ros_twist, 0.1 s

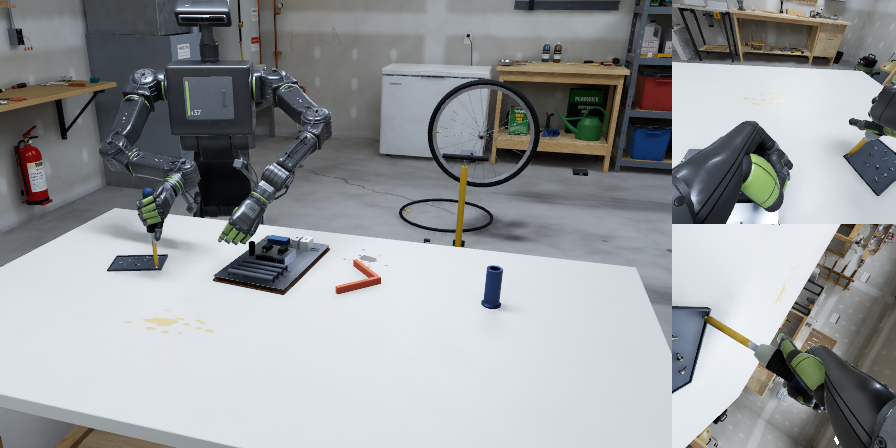R 640 -140 912, 37 -88 -29, 90 42 -13, 0, tips 64 97 77, 21 33 77, 6 30 66, -11 31 69, -27 38 70. L 638 96 857, -17 -62 -77, -98 15 10, 0, tips 21 -44 80, 17 -47 124, 6 -44 74, -10 -40 66, -22 -38 60. Base. Camera 2137 334 1476, -93 4 -36, 5 100 0

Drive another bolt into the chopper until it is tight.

right_twist: {linear: {x: -0.003, y: -0.003, z: 0.023}, angular: {x: 0.00, y: 0.00, z: 0.00}}
right_gripper: {position: 0.000}
right_thumb: {thumb_x: 0.000, thumb_y: 0.000, thumb_z: 0.000}
right_index: {index_x: 0.000, index_y: 0.000, index_z: 0.000}
right_middle: {middle_x: 0.000, middle_y: 0.000, middle_z: 0.000}
right_ring: {ring_x: 0.000, ring_y: 0.000, ring_z: 0.000}
right_little: {little_x: 0.000, little_y: 0.000, little_z: 0.000}
left_twist: {linear: {x: 0.000, y: 0.000, z: 0.000}, angular: {x: 0.00, y: 0.00, z: 0.00}}
left_gripper: {position: 0.000}
left_thumb: {thumb_x: 0.000, thumb_y: 0.000, thumb_z: 0.000}
left_index: {index_x: 0.000, index_y: 0.000, index_z: 0.000}
left_middle: {middle_x: 0.000, middle_y: 0.000, middle_z: 0.000}
left_ring: {ring_x: 0.000, ring_y: 0.000, ring_z: 0.000}
left_little: {little_x: 0.000, little_y: 0.000, little_z: 0.000}
cmd_vel: {linear: {x: 0.000, y: 0.000}, angular: {z: 0.00}}
